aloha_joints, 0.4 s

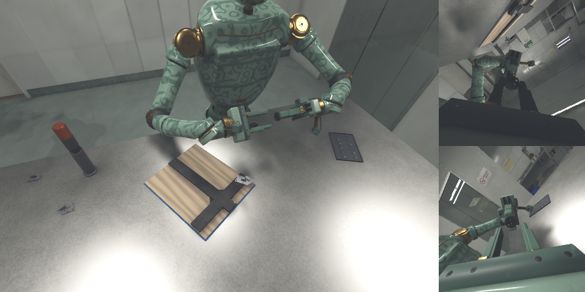R joints 45 36 -26 109 139 -68 -2, 504 -65 154, 1 100 -3, 77 -2 -63, 39. L joints 61 38 -53 108 140 -44 75, 504 -10 156, 0 -100 0, 64 0 77, 29. Torso joints 163. Base. Camera 1000 -397 643, -64 22 -73, 32 95 0
[1.068, 0.656, -0.921, 1.889, 2.439, -0.769, 1.307, 0.26, 0.780, 0.630, -0.454, 1.907, 2.417, -1.193, -0.040, 0.35, 0.163, 0.000, 0.000, 0.000]

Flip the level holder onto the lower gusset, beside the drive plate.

[1.067, 0.657, -0.920, 1.892, 2.439, -0.768, 1.307, 0.00, 0.811, 0.676, -0.517, 1.910, 2.454, -1.130, -0.095, 0.35, 0.163, 0.000, 0.000, 0.001]
